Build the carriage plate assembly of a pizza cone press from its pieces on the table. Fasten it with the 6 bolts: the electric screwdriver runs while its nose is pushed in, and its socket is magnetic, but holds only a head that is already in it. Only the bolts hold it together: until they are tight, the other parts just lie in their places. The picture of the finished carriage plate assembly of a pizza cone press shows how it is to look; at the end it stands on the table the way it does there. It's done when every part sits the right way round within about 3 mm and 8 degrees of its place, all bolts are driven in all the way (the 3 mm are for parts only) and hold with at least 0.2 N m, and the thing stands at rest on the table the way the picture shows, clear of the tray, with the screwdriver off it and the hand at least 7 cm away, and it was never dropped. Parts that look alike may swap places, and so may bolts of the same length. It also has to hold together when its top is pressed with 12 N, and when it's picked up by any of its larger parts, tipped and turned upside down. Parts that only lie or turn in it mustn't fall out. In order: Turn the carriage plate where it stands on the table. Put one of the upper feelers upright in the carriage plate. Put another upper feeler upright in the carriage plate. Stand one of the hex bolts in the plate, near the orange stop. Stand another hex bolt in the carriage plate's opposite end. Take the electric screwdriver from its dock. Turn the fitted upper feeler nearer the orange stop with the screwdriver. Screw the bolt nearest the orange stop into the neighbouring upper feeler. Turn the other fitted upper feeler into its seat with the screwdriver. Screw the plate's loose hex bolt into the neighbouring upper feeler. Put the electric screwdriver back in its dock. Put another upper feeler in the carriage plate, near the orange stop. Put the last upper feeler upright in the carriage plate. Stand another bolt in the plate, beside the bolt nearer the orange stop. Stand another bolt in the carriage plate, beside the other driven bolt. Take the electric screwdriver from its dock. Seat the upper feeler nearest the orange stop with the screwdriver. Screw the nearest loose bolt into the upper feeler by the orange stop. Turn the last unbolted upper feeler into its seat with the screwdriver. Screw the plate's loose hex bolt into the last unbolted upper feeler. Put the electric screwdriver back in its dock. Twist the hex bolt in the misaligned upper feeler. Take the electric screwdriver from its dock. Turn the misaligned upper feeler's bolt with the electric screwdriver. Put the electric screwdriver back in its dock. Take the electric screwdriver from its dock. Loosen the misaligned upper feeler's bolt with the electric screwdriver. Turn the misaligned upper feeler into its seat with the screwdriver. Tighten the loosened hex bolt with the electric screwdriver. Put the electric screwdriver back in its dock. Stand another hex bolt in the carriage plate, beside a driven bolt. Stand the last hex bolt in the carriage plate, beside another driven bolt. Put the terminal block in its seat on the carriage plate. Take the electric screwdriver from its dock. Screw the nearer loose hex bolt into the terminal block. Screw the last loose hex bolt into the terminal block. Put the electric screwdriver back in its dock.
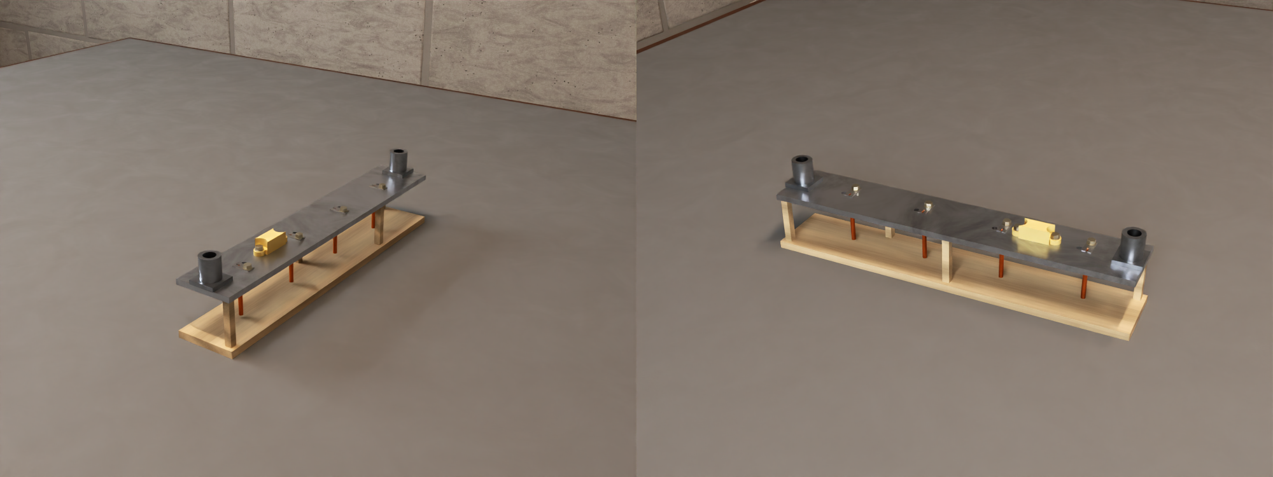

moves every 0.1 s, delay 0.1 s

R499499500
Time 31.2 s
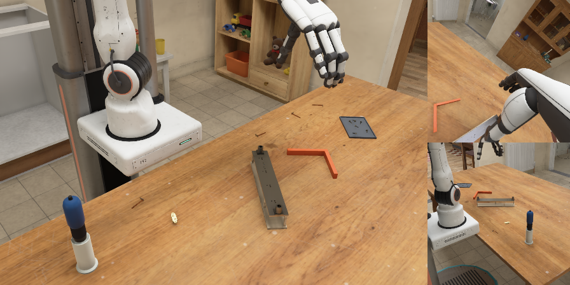C534 R558589466498600501567502425136t521485675i530648677m506649678r482650673l460647646e430524507

hold
hold
R499500499
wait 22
B498502500
B492510500
B482521500
B472532500
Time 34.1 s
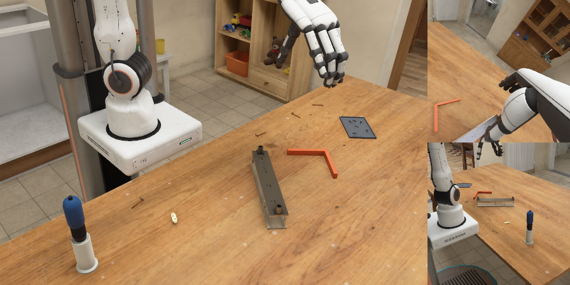C534 R558589467498600502567502426136t521485675i530648677m506649678r482650673l460647646e430524509

B467538501
B466540501
B470536500
B477527500
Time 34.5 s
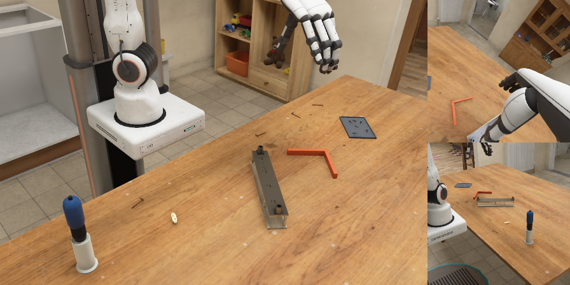C534 R560589487498600502567502426136t521485675i530648677m506649678r482650673l460647646e432524529

B486516500
hold
hold
hold
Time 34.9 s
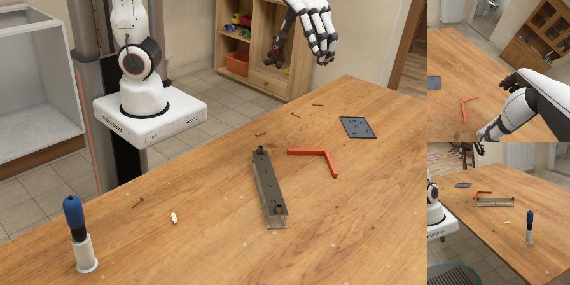C534 R562589500498600501567502426136t521485675i530648677m506649678r482650673l460647646e433524540

hold
hold
hold
hold
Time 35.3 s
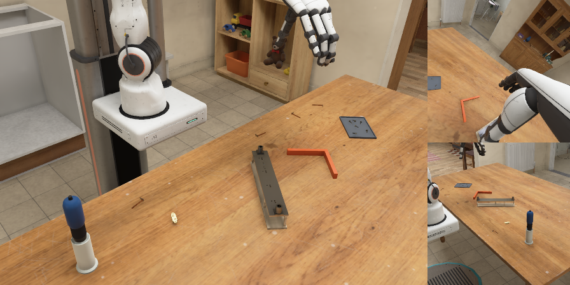C534 R562589500498600501567502426136t521485675i530648677m506649678r482650673l460647646e433524540

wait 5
R499497500
R499494500
R497493497501502501500t500503501i500499500m500499500r500498500l500499501
R495494492502506502500t500506502i500497501m500498500r500495500l500496502
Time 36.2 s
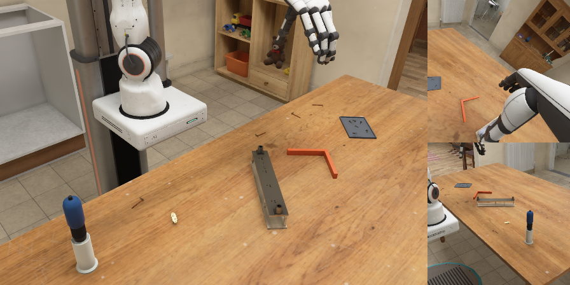C534 R562588500498600502567503425136t521485675i530648677m506649678r482650673l460647646e433524540

R494501489504511502500t500516504i500492503m500495501r500495500
R494510487506514501500t500526505i499485504m500490501r500494500l500496502
R494516486506516501500t500523503r500495500l500497502
R494517486505517502500t501523502i500489502m500492500
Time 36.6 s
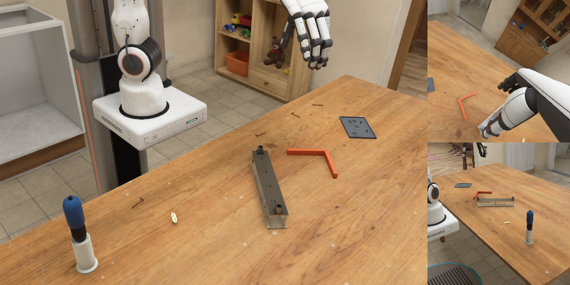C534 R560589496497600508555509417120t521500679i530639680m506644679r482644673l460643648e436523539

R494517487505517502500t500509501i500498500m500497500r500497500l500498501
R494518487505517502500t500510499i500496499m500495499r500497500l500498501
R494518486504517502500t500500499i500503498m500498500l500498501
R494517486503516502500t500506499i500499499m500497500
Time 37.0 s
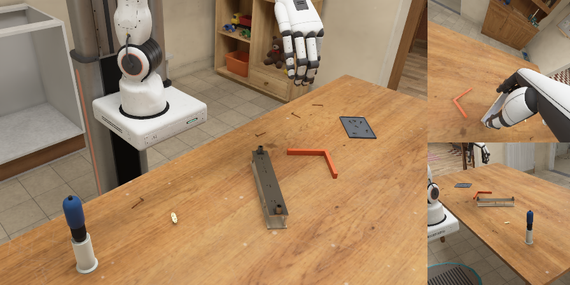C534 R556598490498598519527518406085t522523681i529624682m506635678r482638673l460639650e442523538

R493517487503517502500t500500499i500500499m500497500r500496500l501496502
R493518487503517502500t500507498i500495499m500495500r500496500
R493517488503517502500t500500499i500498499m500497500r500496500l500497501
R492516488502517502500t501508497i500494498m500494499r500494500l500496502
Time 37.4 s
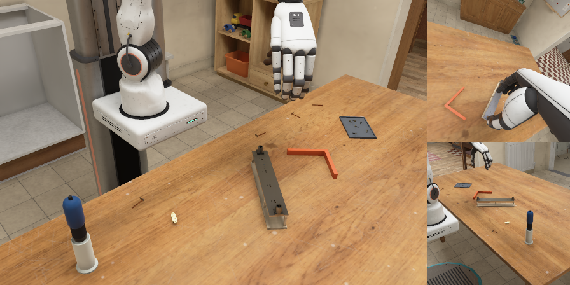C534 R554606485501597523505523403080t522525679i529623681m506631678r482635673l461636652e449524536

R493517488502517502500t499485498i501499498m500491500r500487500l500492503
R493518488502517503500t499488498i501497498m500488500r500486500l500489503
R493517488501517503500m500492500l500493501
R494517488501517502500
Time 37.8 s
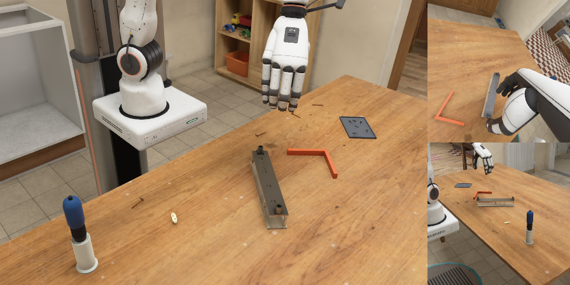C534 R550614479505596527474527407081t521517677i530618678m506620678r482621673l461625655e455525533

R494517487500517502500l500497500
R492517486500518503500
R491517487500518504500
R492517488499517503500
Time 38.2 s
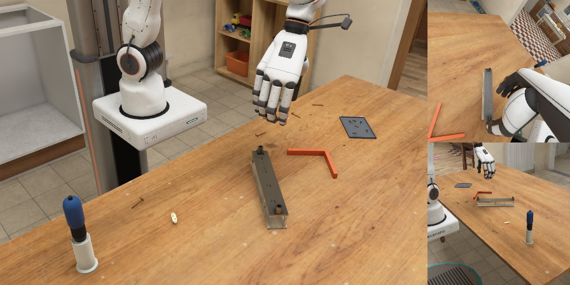C534 R548622474508596526449526418081t521516677i530618678m506618678r482619673l461621655e463526529

R492517488499517503500
R492517489499517503500
R493518489498517504500
R493518488497517504500
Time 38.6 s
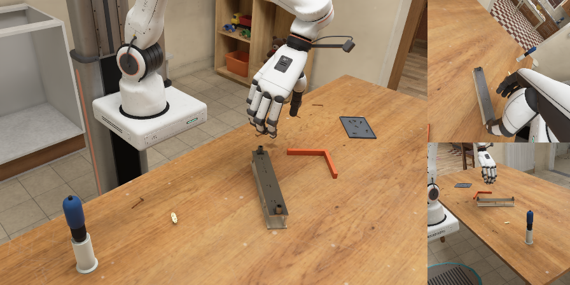C534 R545630469510597522428522434081t521516677i530617678m506618678r482619673l461621655e470529525

R494518489498516503500
R495518489497516503500
R494517489497517504500
R493517488496517504500
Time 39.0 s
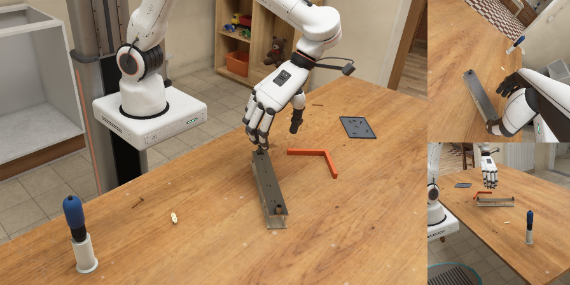C534 R542638464509598515412515454081t521516677i530617678m506618678r482619673l461621655e478533520

R493518488496516504500
R494518490496516504500
R494519490495517504500
R494518490495517504500
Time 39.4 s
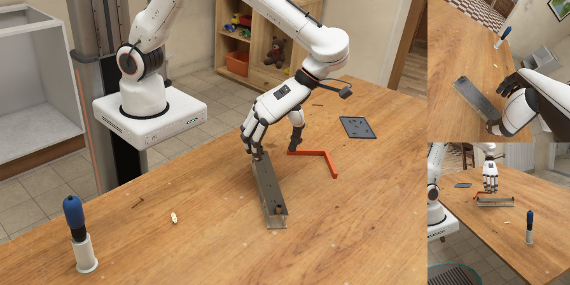C534 R540646459506600507403507478081t521516677i530617678m506618678r482619673l461621655e486539514

R494518491496513503500
R495518493498507502500
R496515496499503501500
R498509499
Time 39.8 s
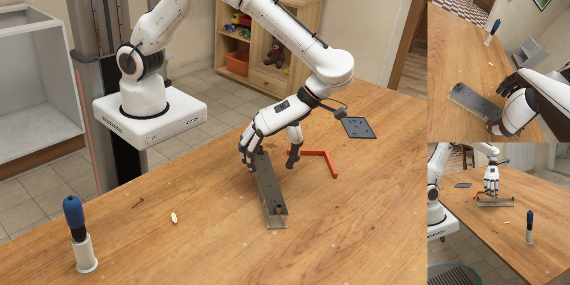C534 R538655456501600501400502495081t521516677i530617678m506618678r482619673l461621655e492545509

R498504500
hold
R499499500
hold
hold
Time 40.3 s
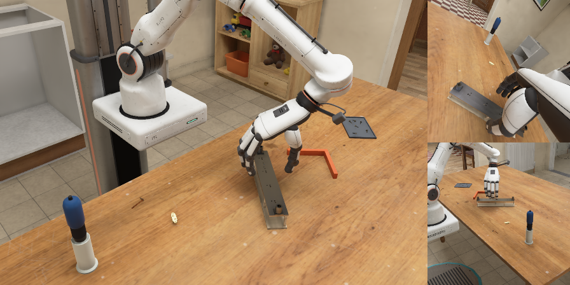C534 R538657456501600501400501495081t521516677i530617678m506618678r482619673l461621655e493546508

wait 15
R499501500t500501500i500499500m500499500r500499500
R500503500
R500507500r500498500l500499500
R499511500t500505500i500497500m500499500
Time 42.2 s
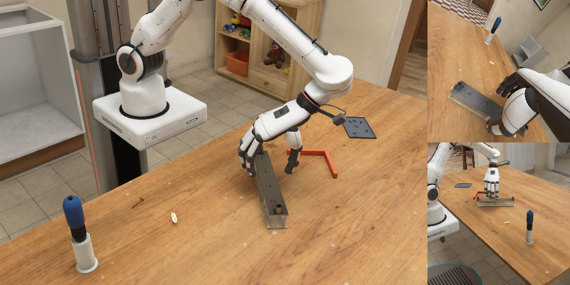C534 R538657456501600501400502495080t521516677i530617678m506617678r482618673l461621655e493546508

R498515501t501509500i500495500m500497500r500498500l500498500
R497518501t501514499i500492500m500496500
R497518501t500509499m500496499r500498500l500498500
R499516501t499495500i500502500m500499500
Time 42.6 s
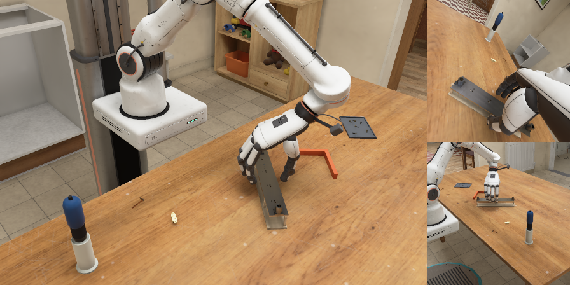C534 R538665456501600501400501495063t522527676i530610678m506614678r483616673l461618655e495549507

R499512501i500504500r500498500l500499500
R500508500
R500504500
hold
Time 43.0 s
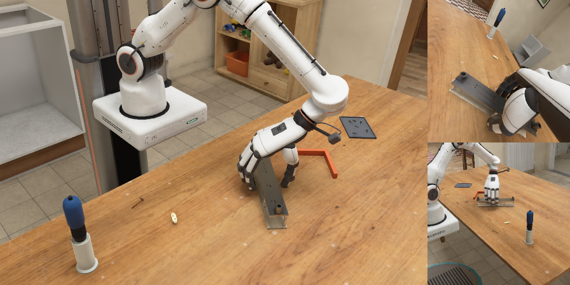C534 R538670456501600501400501495071t521520676i530613678m506613678r483614673l461617655e497551506

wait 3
Rt500504500i500497500m500497500r500497500l500497500
Rt500505500i500495500m500495500r500495500l500495500
Rt500505500i500495500m500495500r500495500
Rt500504500i500495500m500495500r500495500l500495500
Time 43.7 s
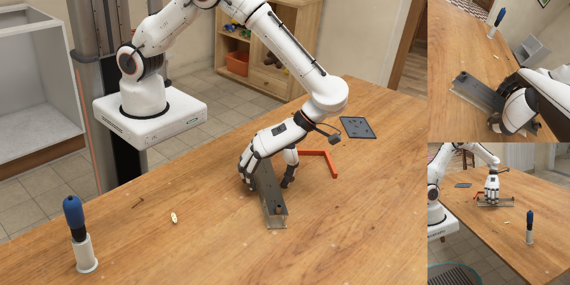C534 R538671456501600501400502495066t521523676i530610678m506611678r483611673l461614655e497551506

Rt500504500i500495500m500495500r500495500l500495500
Ri500495500m500495500r500495500l500495500
Rt500503500i500495500m500495500r500495500l500495500
Rt500504500i500495500m500495500r500495500l500495500
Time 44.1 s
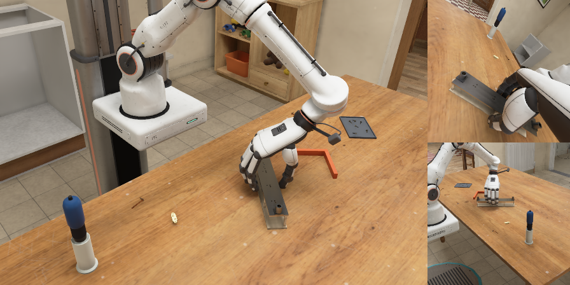C534 R538671456501600501400502495055t521528676i530604678m506604678r483605673l461608655e497551506

Rt500504500i500495500m500495500r500495500l500495500
Rt500504500i500495500m500495500r500495500l500495500
Rt500504500i500495500m500495500r500495500l500495500
Rt500504500i500495500m500495500r500495500l500495500
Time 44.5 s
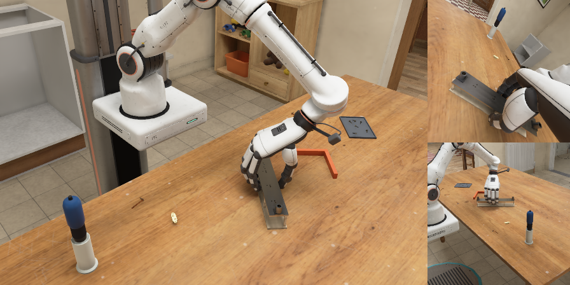C534 R538671456501600501400502495046t521531677i530598678m506599678r483599673l461603655e497551506

Rt500504500i500495500m500495500r500495500l501499500
Rt500504500i500495500m500495500r500495500
Rt500505500i500499500m500495500r499500500
Rt500501500m500495500r500501500
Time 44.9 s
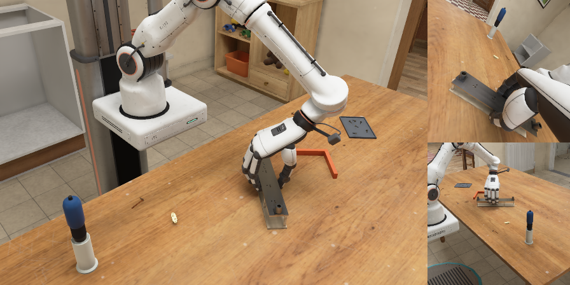C534 R538671456502600501400502495034t521536677i530593678m506591678r483594673l461599655e497551506

Rt500499500m500495500
Rm500495500
Rm500495500
Rt500506499i500496499m500500499r500498499
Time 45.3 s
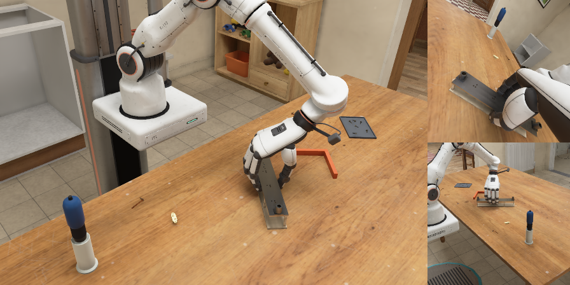C534 R538671456502600501400502495032t521536677i530593678m506585678r483595673l461600655e497551506

Rt501512498i500494499m500499499
R499499500t501517496i500491498m500498498r500497499
Rl500499500
Ri499491498m500495498
Rm500496499l500498500
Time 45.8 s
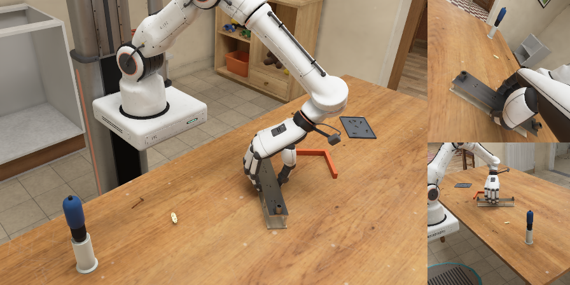C534 R538671456502600501400502495025t522542676i530591678m506584677r482593672l461600655e497551506

hold
hold
Rm500498499
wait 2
R499495500
R499493500
R499492500l500498500
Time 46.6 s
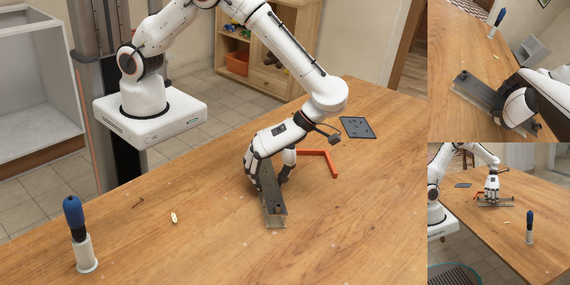C534 R538670456501600501400501495024t522542676i529590678m506583677r482593672l461599655e497551506

R499490500t499512498
Rm500499500
Rt499512497l501498500
hold
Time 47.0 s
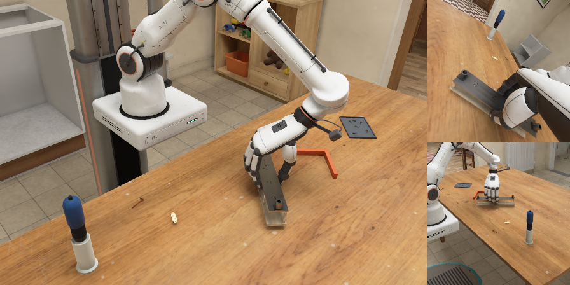C534 R538668456502600501400502495024t522541676i529590678m506583677r482593672l461598655e496550507

hold
hold
R499495500
R499491500
